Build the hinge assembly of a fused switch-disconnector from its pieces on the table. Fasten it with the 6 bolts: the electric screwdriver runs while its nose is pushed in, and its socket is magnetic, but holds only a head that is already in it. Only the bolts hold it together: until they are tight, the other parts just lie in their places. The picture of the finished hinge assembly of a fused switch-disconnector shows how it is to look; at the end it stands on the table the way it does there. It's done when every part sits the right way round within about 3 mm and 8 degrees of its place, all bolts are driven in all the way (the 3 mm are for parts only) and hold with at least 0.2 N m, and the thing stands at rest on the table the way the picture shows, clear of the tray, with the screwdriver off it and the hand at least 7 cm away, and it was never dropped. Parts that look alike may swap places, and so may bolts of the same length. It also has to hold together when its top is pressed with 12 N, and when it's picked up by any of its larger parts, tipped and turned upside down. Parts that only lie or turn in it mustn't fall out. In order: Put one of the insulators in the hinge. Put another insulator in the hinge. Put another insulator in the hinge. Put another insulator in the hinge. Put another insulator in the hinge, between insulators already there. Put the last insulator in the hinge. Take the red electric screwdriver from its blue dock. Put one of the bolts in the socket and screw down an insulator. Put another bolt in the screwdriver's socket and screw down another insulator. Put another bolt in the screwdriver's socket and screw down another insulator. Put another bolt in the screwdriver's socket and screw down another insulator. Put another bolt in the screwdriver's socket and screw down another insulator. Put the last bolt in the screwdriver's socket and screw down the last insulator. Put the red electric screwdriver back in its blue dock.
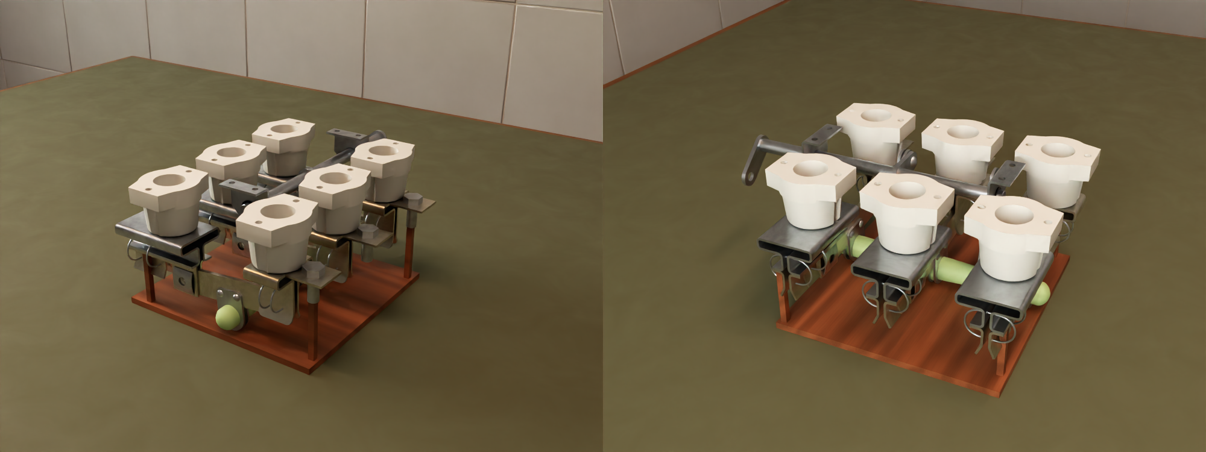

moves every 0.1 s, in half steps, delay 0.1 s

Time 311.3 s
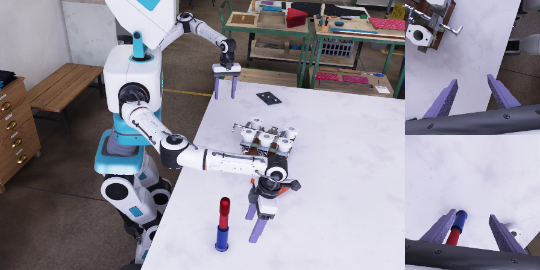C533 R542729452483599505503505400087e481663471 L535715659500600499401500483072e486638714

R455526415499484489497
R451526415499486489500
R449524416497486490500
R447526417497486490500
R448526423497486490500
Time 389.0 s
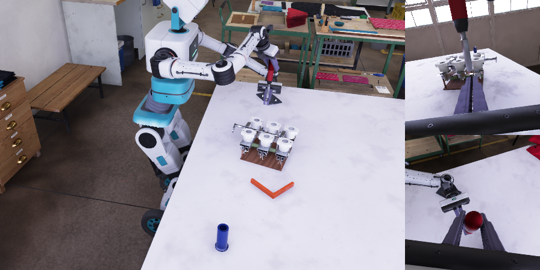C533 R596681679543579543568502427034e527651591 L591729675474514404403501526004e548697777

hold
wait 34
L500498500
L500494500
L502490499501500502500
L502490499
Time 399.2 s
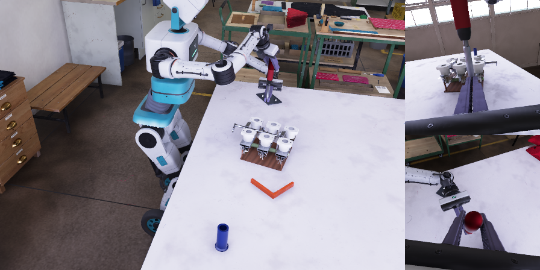C533 R596681679544579543568502427034e526651591 L592725675474515405404500526004e548696778

hold
hold
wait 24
L500496500
L500490500
L499486498499500498500
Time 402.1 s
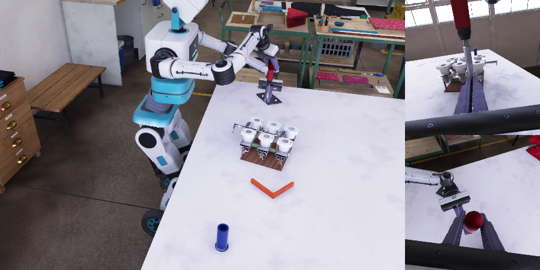C533 R596681679544579543568502427034e526651591 L592725675474515405404500526004e548695778

L499488498
hold
L500492500
L500494500
L500500500
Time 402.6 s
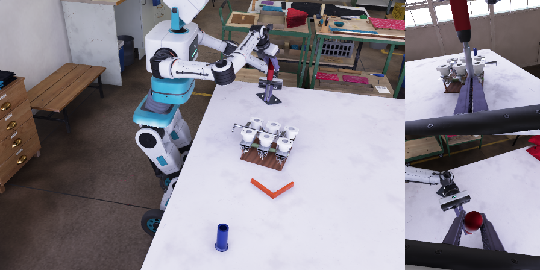C533 R596681679543579543569502427034e526650591 L591724675474515405404500527004e548695779

L500504500
L500504500498500501500
hold
hold
L500498500
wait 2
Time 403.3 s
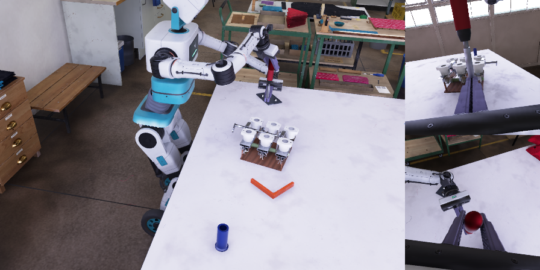C533 R596681679544579542568501427034e526651591 L592725675474515405404500527003e548695778

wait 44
L500498500500500500516
hold
hold
hold
L498498501
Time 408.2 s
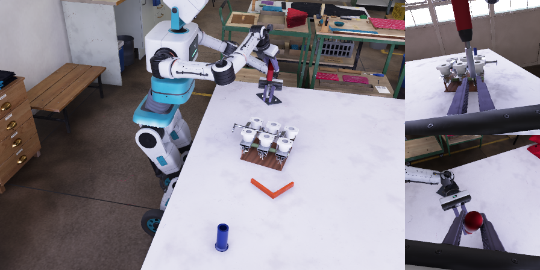C533 R596682679543580542568502427034e527651592 L592724675474515405404500527019e549695778

R501490502 L499502507
R500480500 L504500516
R500470496 L508498528
R501466486 L510498540
R502470465 L515502549507498501500
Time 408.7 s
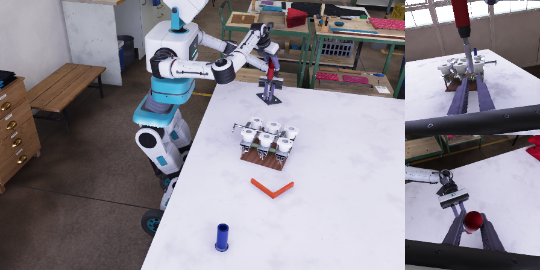C533 R596677677543580543568502427034e526649592 L593724681474515405404500527019e548694780

R503480442500498500500 L520508555516494501503
R504492418500496500500 L525520559529492498500
R506500404 L528532562538488500500e499452541
R507504397500498500500e460514449 L530540566547486500500
R507504394500496500500 L530544570552484500493
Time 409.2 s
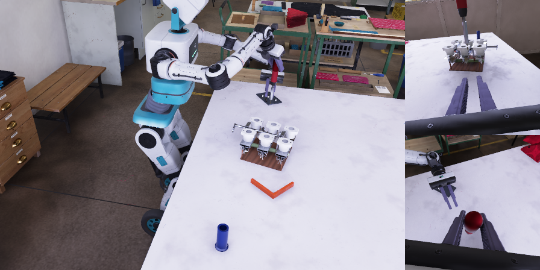C533 R598675655542579544570502429034e518652580 L600731697482542411402493516022e547684790

R507504394 L534546573554484499500
R506508395500498500500 L535548574554484499500
R506506395499498498500 L533544575552484500500
R504506396e468506474 L531542576553484502500
R507506397500498500500 L531540576555482501500e515462485
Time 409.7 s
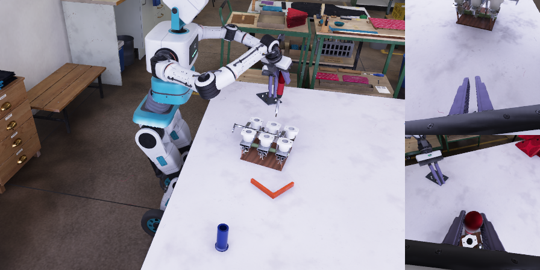C533 R600677626542579545572502431034e508656570 L609743718494580440401490496015e549673792

R508506396500496500500 L529540577554482499500
R507504394 L529538577554484499500
R507508397498498501500 L528540578555484501500
R509504405 L526530570547486500500
R505504420499498498500 L520524559540488499500
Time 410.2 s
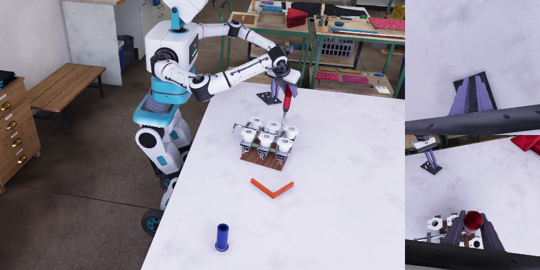C533 R602679598540579547574502433034e506656568 L617753739500599484403496477015e554666784

R504502444 L514518544530492500500
R503500467 L510510527518496500500
R501498486498500501500 L504504512509498500500
hold
hold
